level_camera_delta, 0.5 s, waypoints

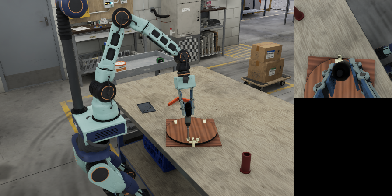R 171 671 1285, 7 95 -31, -97 -1 -24, 30. Base. Camera 1635, -3 41 91, 100 6 0

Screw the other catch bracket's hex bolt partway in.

R500505510500500500485 B500500500
